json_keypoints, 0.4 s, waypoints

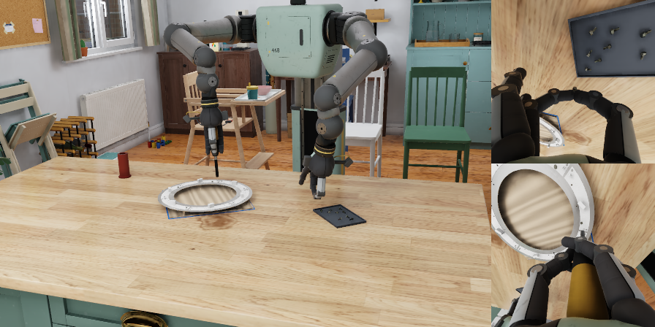R 572 -38 137, 6 11 -99, -82 -56 -11, 21, tips 0 -4 143, 23 -7 141, 0 35 147, -23 -9 140. L 601 360 54, -10 -26 -96, 73 64 -25, 0, tips 0 9 129, 23 -78 145, 0 -5 130, -23 -78 145. Base. Camera 1986 1096 622, -78 -56 -28, -57 82 -4
{"right": {"points": [564.6, -51.1, 256.2, 588.9, -26.0, 139.6, 554.9, -49.1, 134.8], "thumb": [0.0, -3.8, 143.1], "index": [23.0, -7.4, 140.6], "middle": [0.0, 35.3, 147.1], "ring": [-23.0, -8.6, 140.4]}, "left": {"points": [612.6, 391.5, 169.3, 608.4, 366.4, 51.7, 593.9, 353.6, 56.6], "thumb": [0.0, 9.2, 128.6], "index": [23.0, -77.7, 144.9], "middle": [0.0, -5.0, 130.3], "ring": [-23.0, -77.9, 144.8]}, "base": [0.0, 0.0, 0.000]}

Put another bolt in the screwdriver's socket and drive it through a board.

{"right": {"points": [520.3, -48.4, 271.8, 544.5, 4.5, 166.0, 527.5, -13.0, 156.6], "thumb": [0.0, 18.1, 128.3], "index": [23.0, -8.1, 140.3], "middle": [0.0, 9.9, 141.6], "ring": [-23.0, -9.6, 140.5]}, "left": {"points": [591.5, 345.3, 150.9, 567.9, 290.6, 46.3, 568.6, 273.7, 56.9], "thumb": [0.0, 5.4, 126.1], "index": [23.0, -77.5, 145.0], "middle": [0.0, 1.8, 126.1], "ring": [-23.0, -77.7, 144.8]}, "base": [0.0, 0.1, 0.000]}
